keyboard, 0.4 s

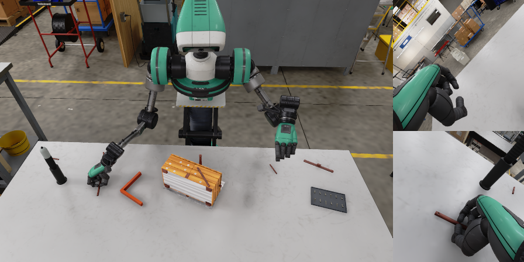R -474 1059 732, 1 98 -21, -100 -1 -10, 0, tips 18 37 105, 19 57 107, 6 45 62, -10 43 56, -22 42 51. L 299 761 644, -2 93 -37, 30 35 89, 8, tips 17 -30 106, 18 -63 108, 6 -43 74, -10 -40 66, -21 -39 60. Base. Camera 1053, -1 69 73, 100 1 0

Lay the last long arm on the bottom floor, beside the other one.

R> d1 r16 q1 thumb 0 1 0
